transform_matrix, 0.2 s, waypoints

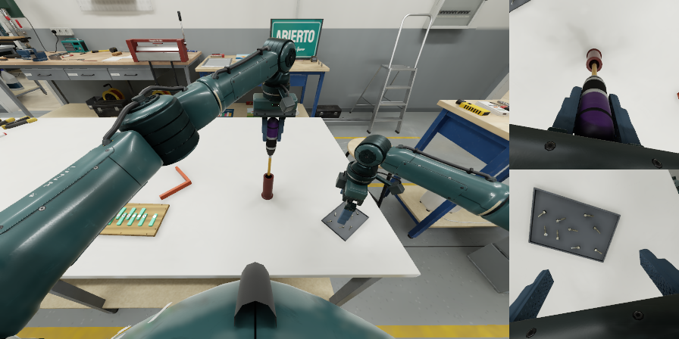R 449 -277 105, 0 -1 -100, -92 40 0, 110. L 574 -50 275, 1 0 -100, 0 100 0, 32. Base. Head 0 42. Camera 113 0 556, 74 0 -67, 0 -100 0
right matrix: -0.400 -0.916 -0.004 0.449 -0.916 0.400 -0.009 -0.277 0.010 0.000 -1.000 0.105; gripper: 0.110
left matrix: -1.000 -0.001 0.010 0.574 -0.001 1.000 0.004 -0.050 -0.010 0.004 -1.000 0.275; gripper: 0.032
base: 0.000 0.000 0.000
head: 0.003 0.733

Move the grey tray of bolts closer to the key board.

right matrix: -0.698 -0.716 -0.008 0.450 -0.716 0.698 -0.006 -0.285 0.009 0.001 -1.000 0.101
left matrix: -1.000 0.002 0.011 0.574 0.002 1.000 0.003 -0.050 -0.011 0.003 -1.000 0.276; gripper: 0.000
